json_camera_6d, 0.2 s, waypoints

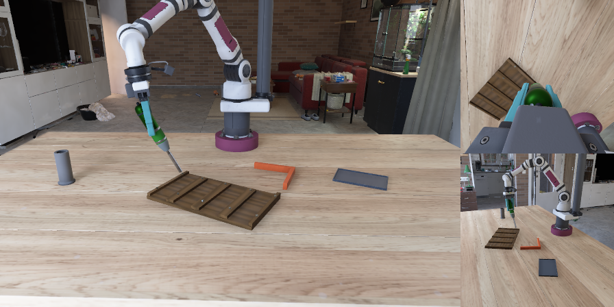R -222 -68 922, 13 92 36, -21 -33 92, 35. Camera 410, 0 -94 -34
{"arm": {"position": [-0.222, -0.068, 0.922], "rotation": [-0.969, 0.194, -0.151, -0.210, -0.334, 0.919], "gripper": 0.035}}

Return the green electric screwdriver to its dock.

{"arm": {"position": [-0.221, -0.074, 0.920], "rotation": [-0.972, 0.169, -0.162, -0.210, -0.330, 0.920], "gripper": 0.026}}
